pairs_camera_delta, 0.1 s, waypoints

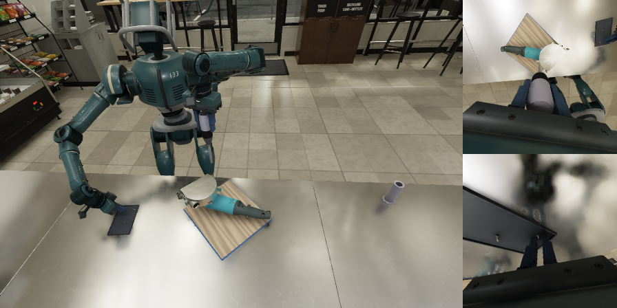R -507 252 1022, 32 45 83, -77 -40 51, 11. L -84 -93 740, 5 75 66, -91 -23 33, 38. Base. Camera 1618, -6 -74 -67

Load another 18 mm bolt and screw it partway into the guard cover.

R: position x=+0 y=+0 z=+0 rotation rx=-0.3 ry=-0.7 rz=-0.5 grip=-3 | L: position x=+0 y=-1 z=-1 rotation rx=-0.1 ry=+0.1 rz=-0.1 grip=-38 | base forward=+0 left=+0 turn_left=+0.0
